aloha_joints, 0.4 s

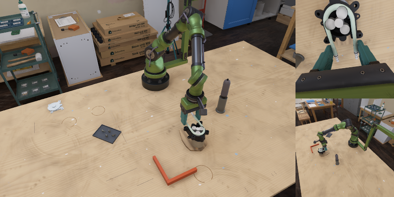R joints -31 40 -52 95 11 76 131, 435 -44 101, -5 0 -100, -5 -100 0, 61. Camera 960 -464 783, -70 30 -65, 42 90 -4
[-0.539, 0.695, -0.902, 1.659, 0.200, 1.331, 2.293, 0.65]

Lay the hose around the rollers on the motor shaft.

[-0.542, 0.695, -0.899, 1.682, 0.230, 1.287, 2.295, 0.55]
